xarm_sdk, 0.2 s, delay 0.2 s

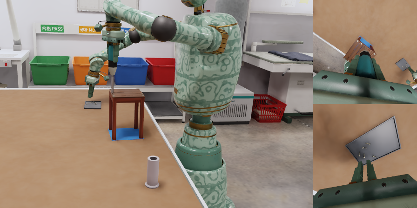R 573 -353 50, 16 -6 -98, 34 94 0, 12. L 490 168 354, 0 0 -100, 46 -89 0, 34. Base. Camera 620 1620 588, -21 -94 -28, -98 21 5
right.set_servo_cartesian([572.8, -353.2, 49.6, -179.9, 10.0, 160.3])
right.set_gripper_position(93)
left.set_servo_cartesian([489.7, 167.9, 353.8, -180.0, 0.1, 27.2])
left.set_gripper_position(263)
base.move(0.0, 0.0, 0.0)

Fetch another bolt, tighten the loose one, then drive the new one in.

right.set_servo_cartesian([573.1, -353.1, 49.4, -179.9, 10.0, 160.3])
left.set_servo_cartesian([490.2, 168.0, 351.2, -180.1, 0.1, 27.1])
left.set_gripper_position(0)
base.move(0.0, -0.1, 0.0)
